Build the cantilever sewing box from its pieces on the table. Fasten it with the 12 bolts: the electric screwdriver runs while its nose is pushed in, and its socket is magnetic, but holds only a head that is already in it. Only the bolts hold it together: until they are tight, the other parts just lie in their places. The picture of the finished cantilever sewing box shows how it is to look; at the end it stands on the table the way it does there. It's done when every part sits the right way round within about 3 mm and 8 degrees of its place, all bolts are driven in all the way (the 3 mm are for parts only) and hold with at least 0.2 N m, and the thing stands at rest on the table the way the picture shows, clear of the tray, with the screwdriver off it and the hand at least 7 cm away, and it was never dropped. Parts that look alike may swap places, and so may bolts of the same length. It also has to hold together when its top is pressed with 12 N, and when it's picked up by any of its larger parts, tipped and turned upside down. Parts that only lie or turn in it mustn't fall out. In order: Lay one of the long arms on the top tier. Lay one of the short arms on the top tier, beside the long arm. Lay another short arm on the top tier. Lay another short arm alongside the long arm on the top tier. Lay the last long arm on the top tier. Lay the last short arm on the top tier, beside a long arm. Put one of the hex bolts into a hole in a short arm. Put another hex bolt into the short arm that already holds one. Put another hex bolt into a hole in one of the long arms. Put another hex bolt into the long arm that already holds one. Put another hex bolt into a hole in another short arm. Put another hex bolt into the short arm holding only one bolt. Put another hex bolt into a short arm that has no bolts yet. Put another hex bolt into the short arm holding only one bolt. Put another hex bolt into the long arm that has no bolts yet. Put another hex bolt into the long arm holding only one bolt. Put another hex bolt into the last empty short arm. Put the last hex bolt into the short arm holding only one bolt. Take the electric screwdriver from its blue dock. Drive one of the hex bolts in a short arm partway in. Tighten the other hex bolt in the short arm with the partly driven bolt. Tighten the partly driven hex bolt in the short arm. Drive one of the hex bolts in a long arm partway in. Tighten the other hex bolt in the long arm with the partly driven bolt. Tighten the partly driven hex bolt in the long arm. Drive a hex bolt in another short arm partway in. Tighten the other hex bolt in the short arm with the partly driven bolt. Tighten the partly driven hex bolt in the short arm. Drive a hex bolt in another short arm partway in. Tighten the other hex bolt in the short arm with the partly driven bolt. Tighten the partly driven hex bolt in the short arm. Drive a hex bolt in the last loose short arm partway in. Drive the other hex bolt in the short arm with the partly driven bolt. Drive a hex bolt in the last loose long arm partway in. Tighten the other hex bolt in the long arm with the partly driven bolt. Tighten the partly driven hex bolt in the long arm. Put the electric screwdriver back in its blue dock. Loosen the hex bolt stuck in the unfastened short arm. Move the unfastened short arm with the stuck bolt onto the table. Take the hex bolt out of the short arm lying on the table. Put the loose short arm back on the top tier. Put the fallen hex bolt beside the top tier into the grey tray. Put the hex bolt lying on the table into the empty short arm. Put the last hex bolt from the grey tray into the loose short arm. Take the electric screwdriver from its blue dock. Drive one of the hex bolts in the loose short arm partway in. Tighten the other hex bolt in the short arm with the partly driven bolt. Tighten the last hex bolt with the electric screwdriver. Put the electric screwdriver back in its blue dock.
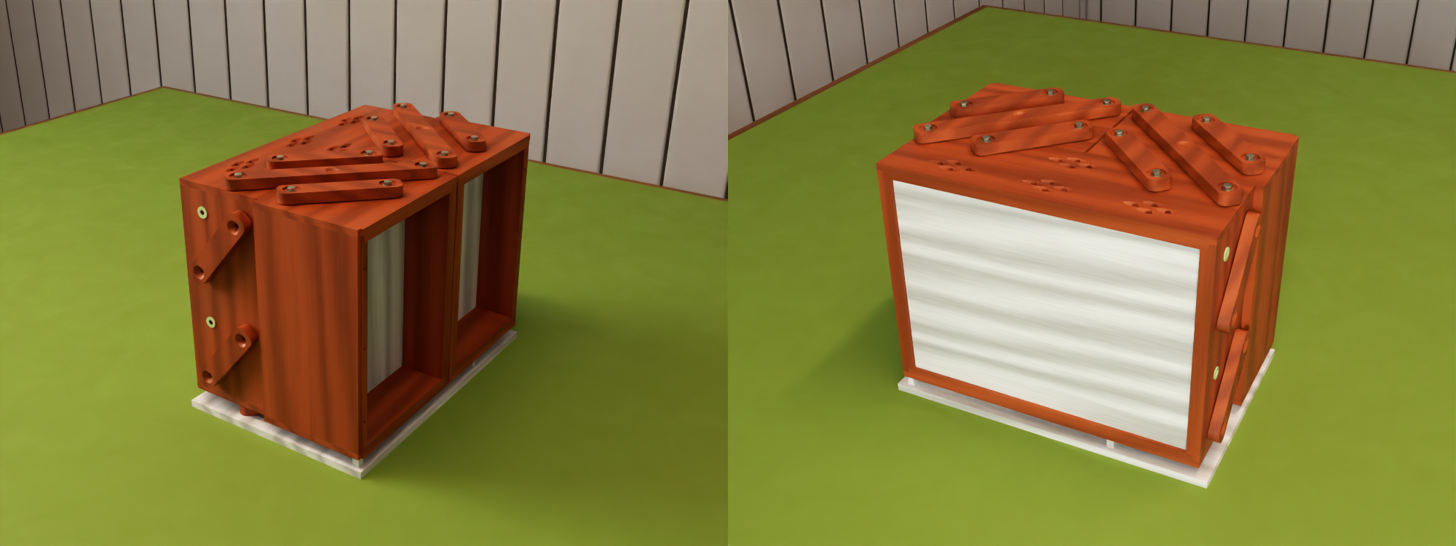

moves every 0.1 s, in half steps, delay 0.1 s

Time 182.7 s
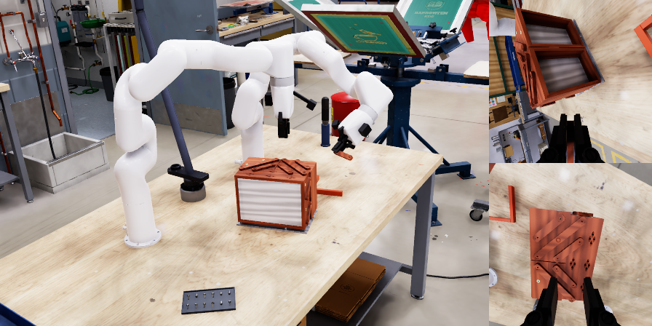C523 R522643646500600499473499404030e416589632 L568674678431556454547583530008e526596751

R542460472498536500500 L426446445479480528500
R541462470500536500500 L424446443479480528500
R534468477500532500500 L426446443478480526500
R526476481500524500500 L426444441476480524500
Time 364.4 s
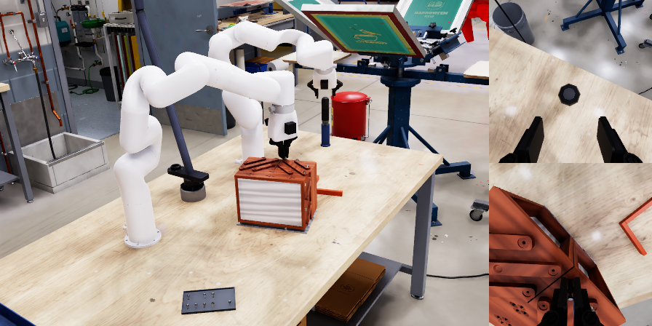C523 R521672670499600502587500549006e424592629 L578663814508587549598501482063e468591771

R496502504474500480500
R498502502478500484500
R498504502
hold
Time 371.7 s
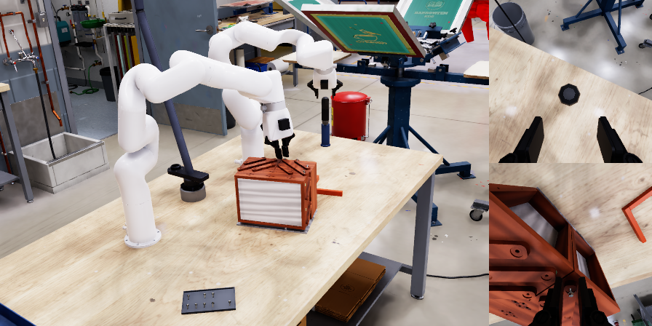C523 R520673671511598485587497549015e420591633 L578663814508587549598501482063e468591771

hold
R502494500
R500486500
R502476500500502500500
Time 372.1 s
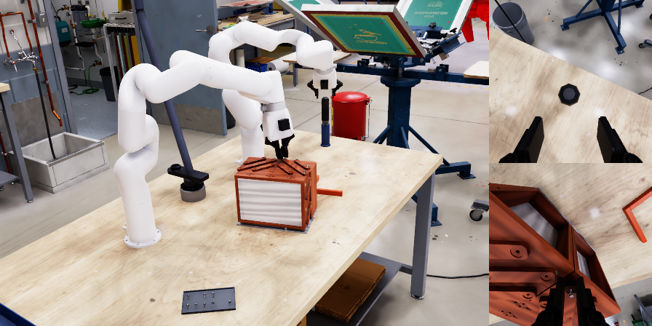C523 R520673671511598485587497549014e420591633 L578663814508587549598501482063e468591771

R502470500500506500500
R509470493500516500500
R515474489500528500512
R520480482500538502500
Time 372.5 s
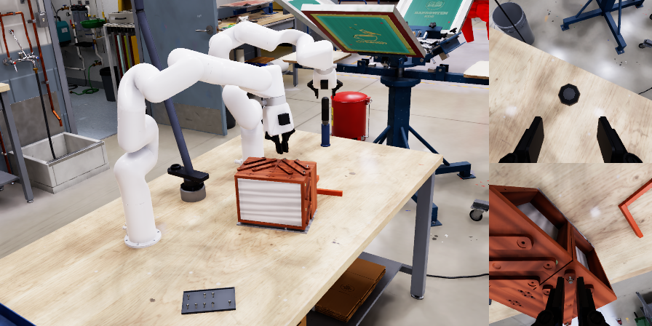C523 R521667671511598485589497545014e419590634 L578663814508587549598501482063e468591771

R521484484500540502500
R521486486498540500500
R521490486498540500500
R522490482500540500500
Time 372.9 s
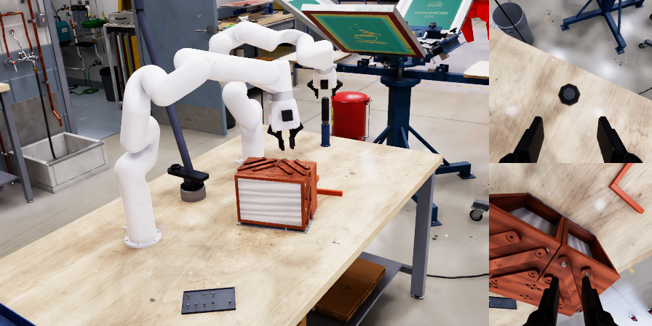C523 R525664668506598483598497519026e425593633 L578662814508587549598501482063e468591771

R521492484500540500500
R521490486500540500500
R519494486500540500500
R521492484500540500500
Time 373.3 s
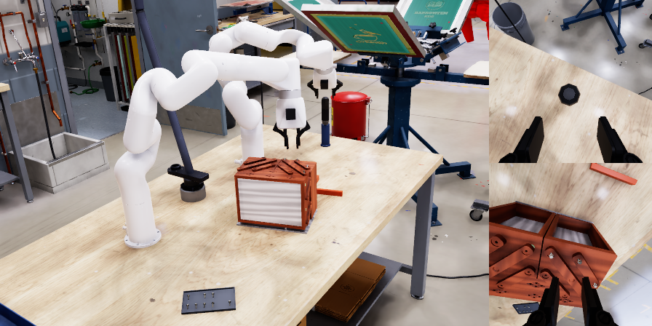C523 R530662664501598482599498490026e432596633 L578663814508587549598501482063e468591771

R521492484500540500500
R519494486500538500500
R518494482500540500500
R516496482500540500500
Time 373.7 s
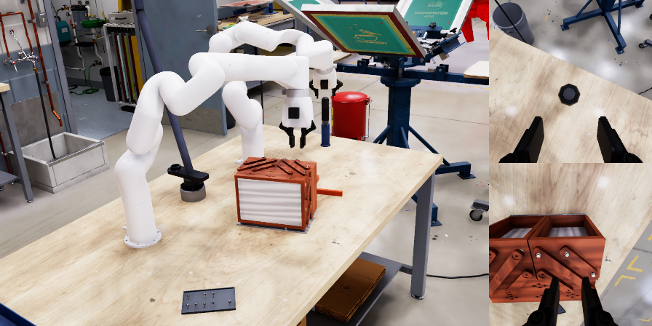C523 R534660661496598482592497462026e437600633 L578662814508587549598501482063e468591771

R516496478500540500500
R512498477502540500500
R510500475502540500500
R509498473502540498500
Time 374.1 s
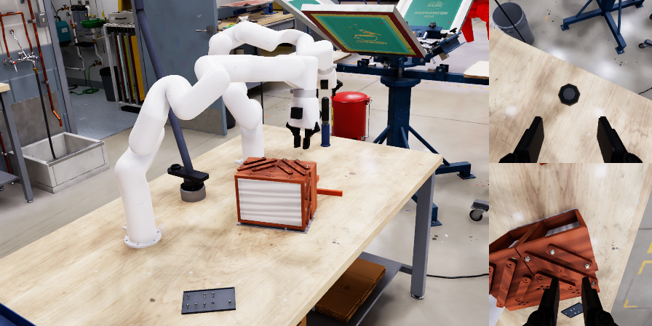C523 R537660656491598485578498437026e442603633 L578663814508587549598501482063e468591771

R505502469502540496500
R503504464504540496500
R500502462504538496500
R498506460504538496500
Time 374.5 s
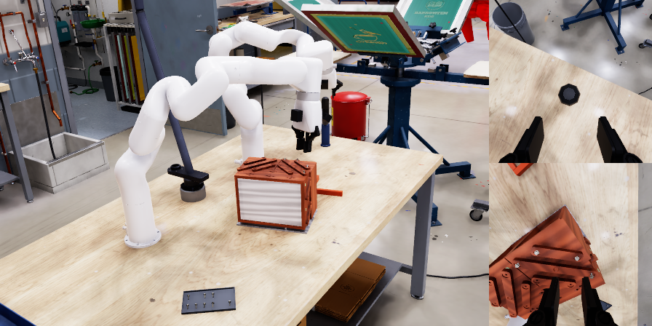C523 R538660650490599489557497418026e442603631 L578663814508587549598501482063e468591771

R496506460503538494500
R496504454503540494500
R491508451503540494500
R489510449501540492500
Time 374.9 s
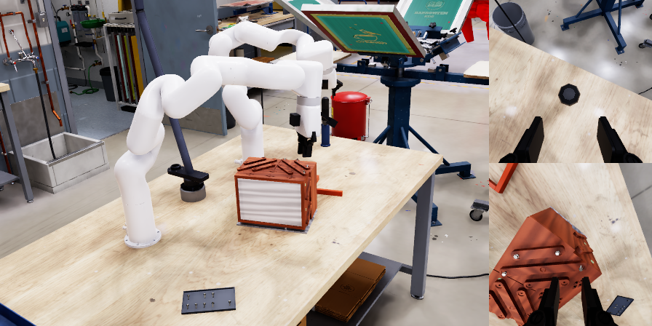C523 R537661642491599494532497405026e438600628 L578663814508587549598501482063e468591771

R487508447501538490500
R485510443501538492500
R484512437501540490500
R482512439501538490500
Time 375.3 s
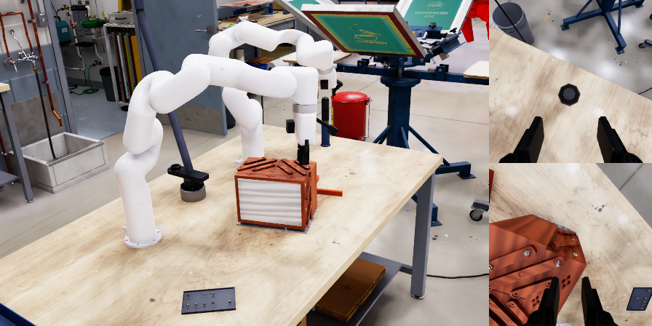C523 R534663631495600497504497400026e431596626 L578663814508587549598501482063e468591771

R480514440499538488500
R477516432497540488500
R476518434497538488500
R473518430497538488500
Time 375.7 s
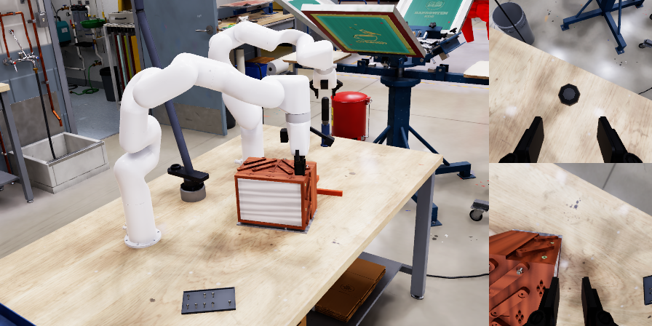C523 R530666618502600497476497403026e423592625 L578663814508587549598501482063e468591771

R471518426497538488500
R469520425495538488500
R466520423493538489500
R464522421491538489500
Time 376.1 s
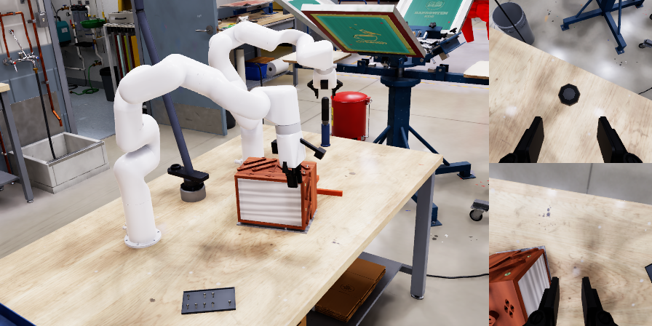C523 R524670603509599493451498413026e415589626 L578663814508587549598501482063e468591771

R463520425491536487500
R461520423489536487500
R458522422489538487500
R459526426487536489500
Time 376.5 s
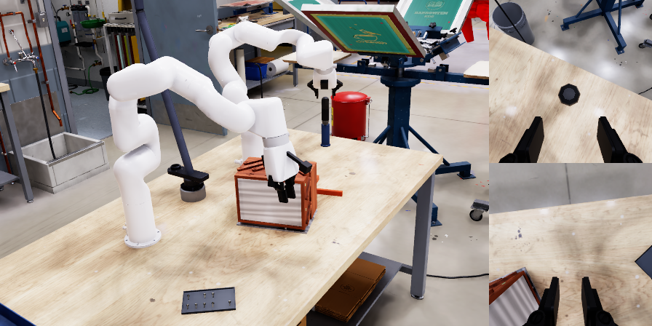C523 R517674587514598483429498429026e409588627 L578663814508587549598501482063e468591771

R457526424485536489500
R453528424483536490500
R451526426483534490500
R445532429481534492500
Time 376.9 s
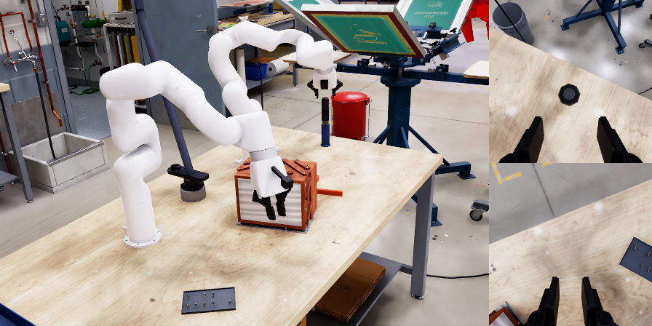C523 R508679572516594470413498450026e406587627 L578663814508587549598501482063e468591771

R441532433479532492500
R438536436475530490500
R432540440473528491500
R423546449469524493500
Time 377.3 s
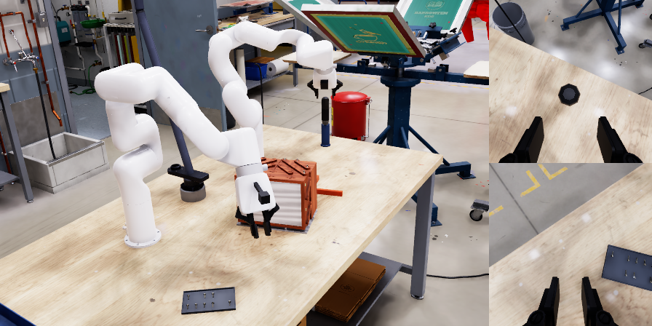C523 R496686557512587453404499472026e404587626 L578663814508587549598501482063e468591771

R416548458465520493500
R409554475463512493500
R404556485461506494500
R405560495461502496500
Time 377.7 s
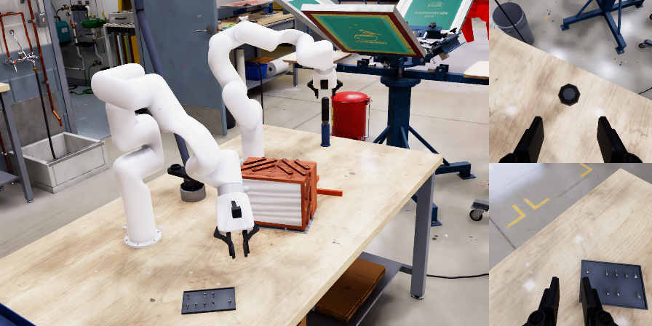C523 R479696549509574433401499486026e403587625 L578663814508587549598501482063e468591771

R407562495461502496500
R423566497465500495500
R436568498469500495500
R462558502480498498500
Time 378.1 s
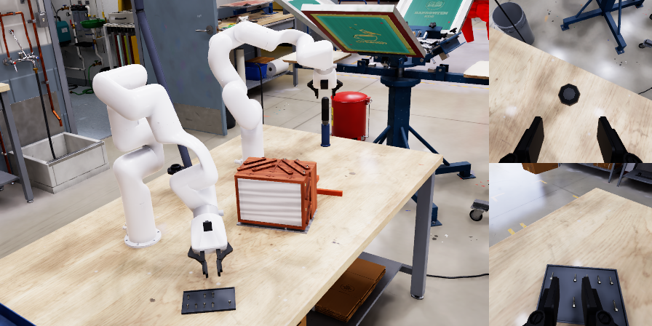C523 R460709548510554417401500487026e407588623 L578663814508587549598501482063e468591771

R484540502490500499500
R500520502
hold
R502500500
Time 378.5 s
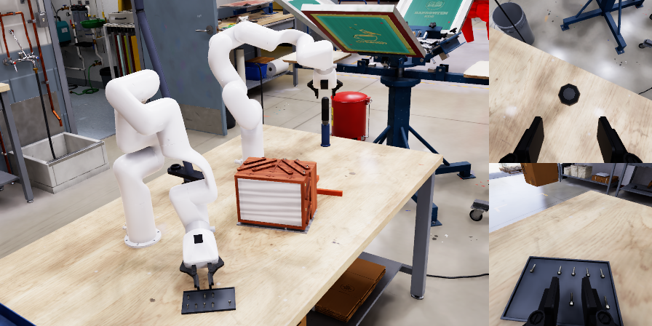C523 R455718548512547412401500487026e416591616 L578663814508587549598501482063e468591771

hold
hold
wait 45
R500502500500500500484
R500504500
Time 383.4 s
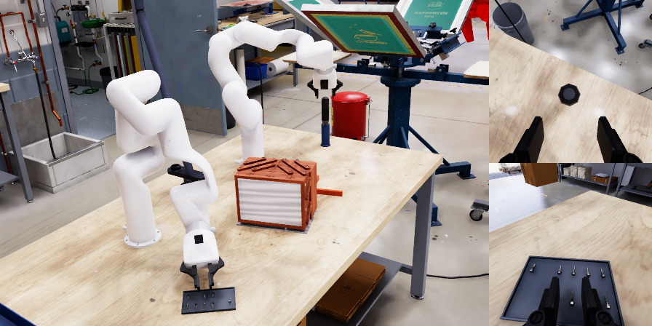C523 R455718548512546412401500487026e416591616 L578663814508587549598501482063e468591771

R500508500
R500508500
R498510502
R498510502
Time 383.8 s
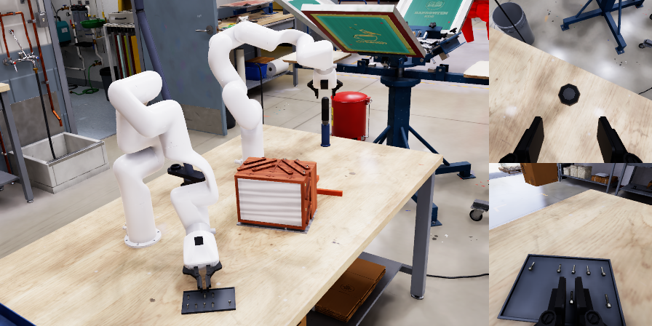C523 R455719548512546412401500487010e417592615 L578663814508587549598501482063e468591771

R500510502
R500510500
R500508500
R498506500
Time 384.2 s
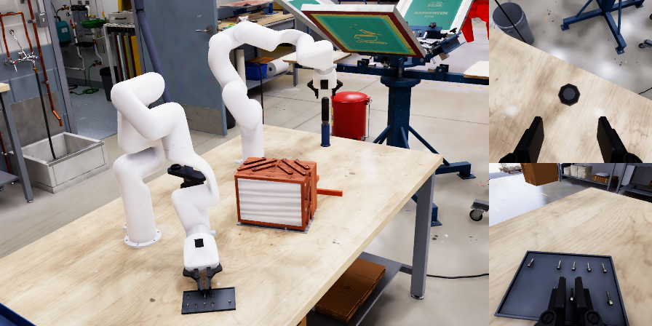C523 R455722548512546412401500487010e419593613 L578663814508587549598501482063e468591771

R500504498
hold
R500500500500500500490
hold
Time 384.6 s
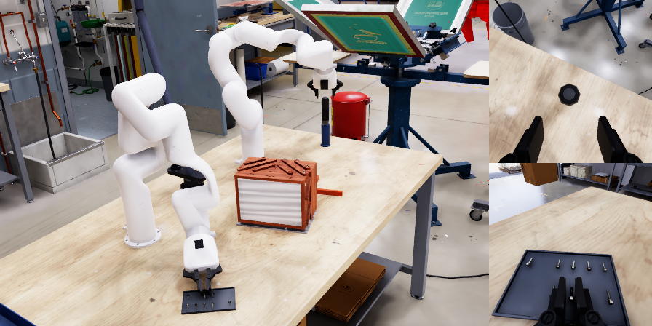C523 R455722548512546412401500487010e420593613 L578663814508587549598501482063e468591771

hold
hold
hold
hold
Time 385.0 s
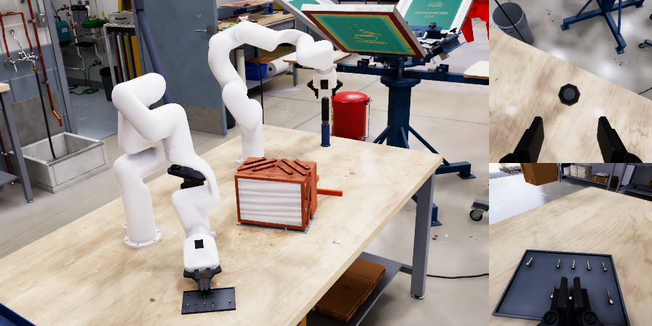C523 R455722548512546412401500487006e420593613 L578663814508587549598501482063e468591771

hold
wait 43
R500498500
R500492500
R500484500
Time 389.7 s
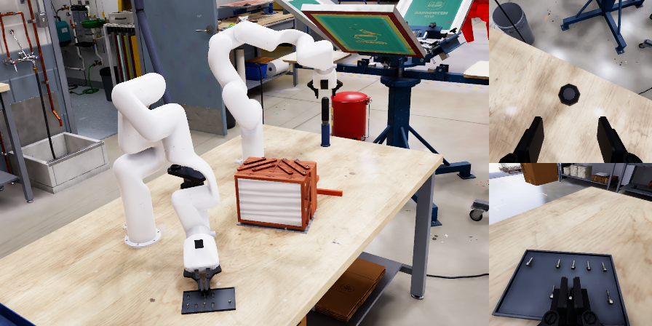C523 R455722548512546412401500487006e420593613 L578663814508587549598501482063e468591771

R502474502
R509466509502500500500
R523448528504496500500
R535436547506494501500
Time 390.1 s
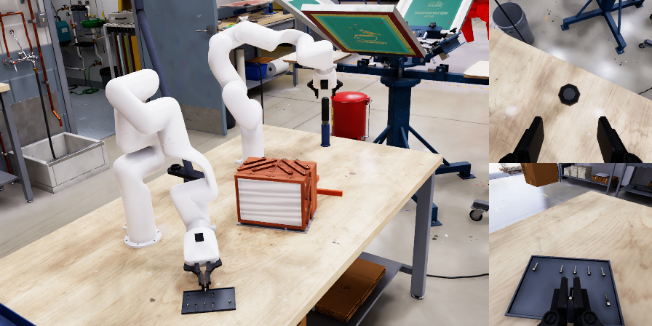C523 R456716550512547412401500487006e415591617 L578663814508587549598501482063e468591771

R546430558506494501500
R550430565508494503500
R551432567508494503500
R555430569508492501500
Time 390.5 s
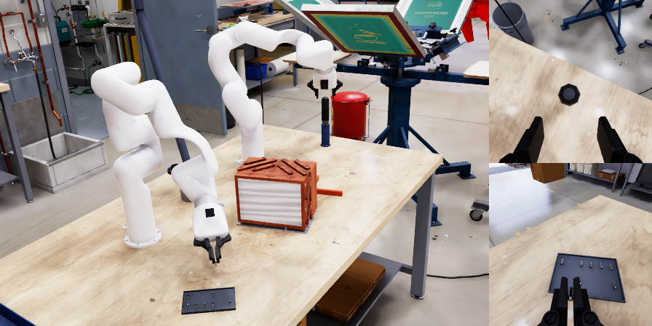C523 R465702562515551415402499482006e400587630 L578663814508587549598501482063e468591771

R557432569510492501500
R557434569510492503500
R557434571510494503500
R557438575512494503500
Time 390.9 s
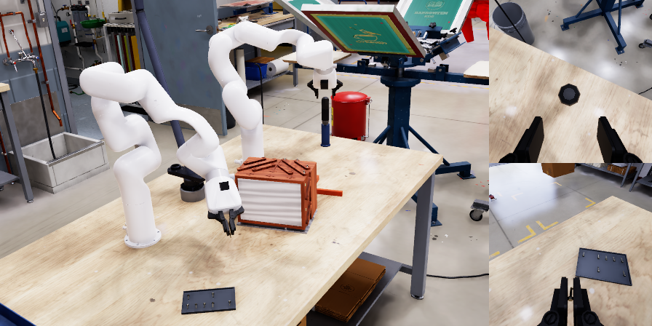C523 R476688576519556420403499477006e387587639 L578663814508587549598501482063e468591771

R559440575516492504500
R560446577519492506500
R560450577521492508500
R562454580523492508500
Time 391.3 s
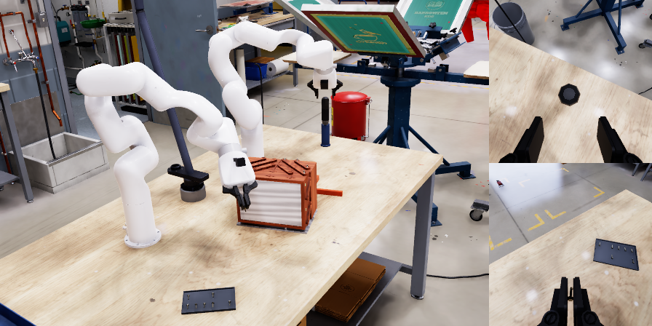C523 R488676591521565427404499472006e381588640 L578663814508587549598501482063e468591771

R562458580525492510500
R562466582527492511500
R564470584531492513500
R565474586534492515500
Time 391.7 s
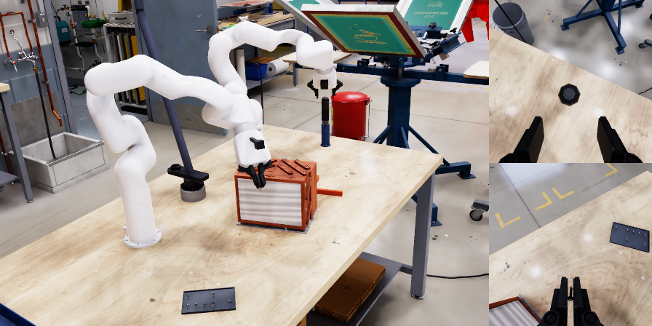C523 R500668608520579442406498466006e386587638 L578662814508587549598501482063e468591771

R562478582534492517500
R562482582536492517500
R560486583536494517500
R558492581536494517500
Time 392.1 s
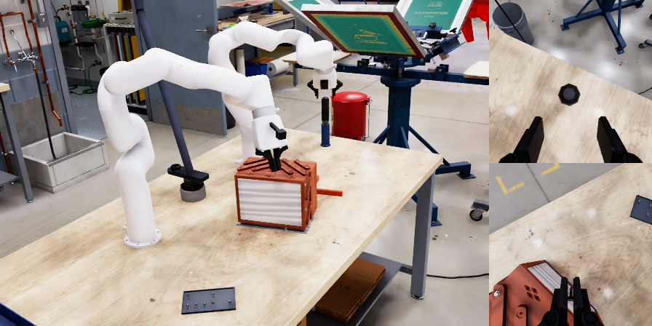C523 R513664625513592463409497460006e399586635 L578662814508587549598501482063e468591771

R556498579534492517500
R548504564528494515500
R532516543517496510500
R516522521509498505500
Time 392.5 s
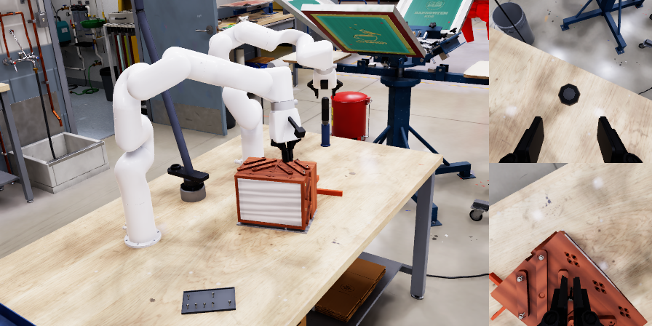C523 R523664640503599484411496455006e415589633 L578663814508587549598501482063e468591771

hold
hold
hold
hold
R500502500
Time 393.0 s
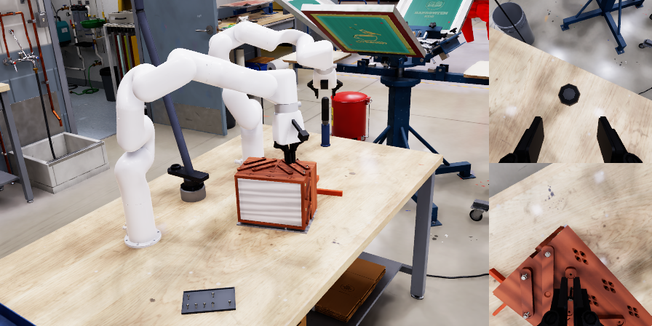C523 R524666642502599486411496454006e418590632 L578663814508587549598501482063e468591771

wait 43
R500502498
R502506496
R501510494
R501512494
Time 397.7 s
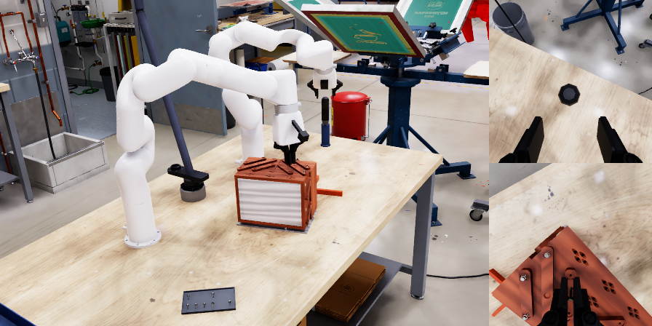C523 R524667641503599486411496454006e418590632 L578663814508587549598501482063e468591771

R502512496
R502510496
R502510496
R504510496
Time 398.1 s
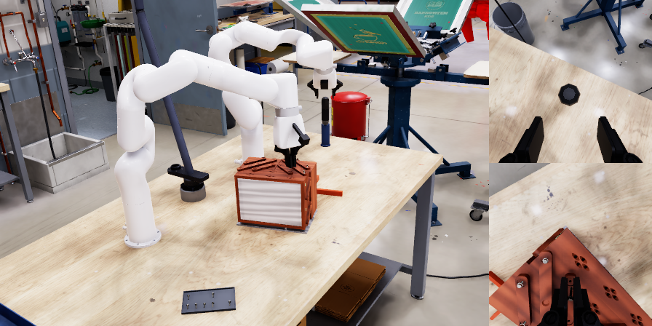C523 R525669640502599486411495454006e419590632 L578663814508587549598501482063e468591771

R502512496
R500510498
R500506500
R500504502
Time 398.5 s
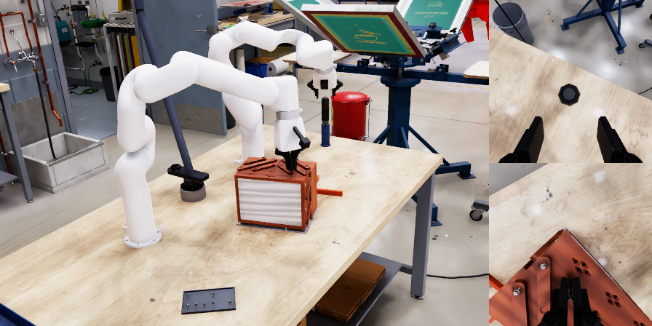C523 R525671639502599486411496454006e420590632 L578663814508587549598501482063e468591771

R498504502502500500500
R500504500510500503500
R500504496523500506500
R501504494531500507500
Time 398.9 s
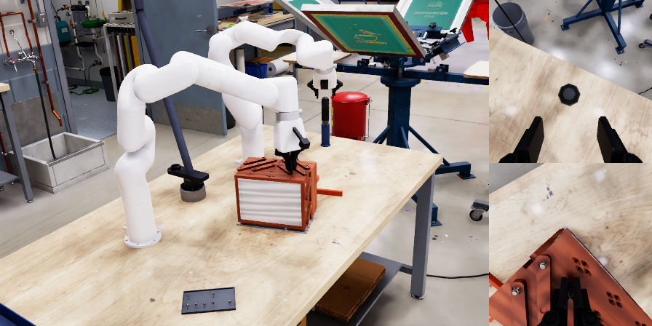C523 R525672640502599488411496454006e420590632 L578663814508587549598501482063e468591771

R501502494531500507500
R502504496531500507500
R501502494531500505500
R500504496520500504500
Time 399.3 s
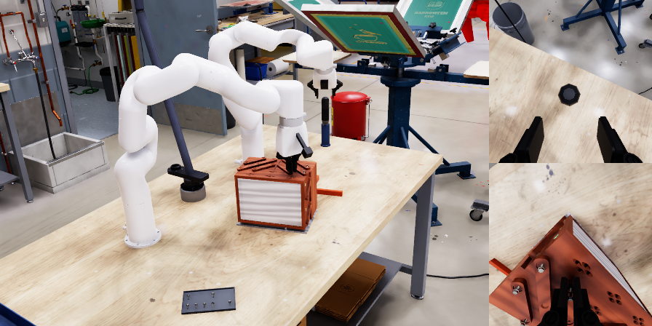C523 R525673639497600509411501454006e422591629 L578663814508587549598501482063e468591771

hold
R500502504
R502502500500500500500
R502502498
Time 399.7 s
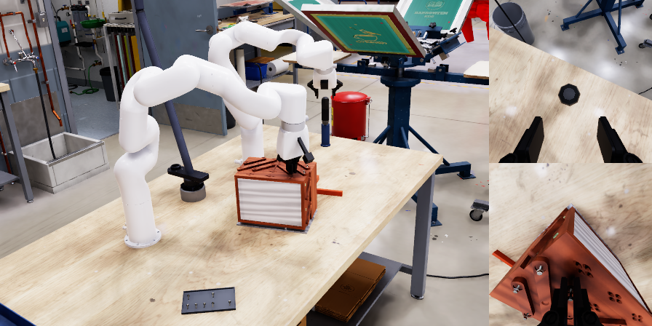C523 R525673639495598518411504454006e423592627 L578663814508587549598501482063e468591771

hold
hold
hold
hold
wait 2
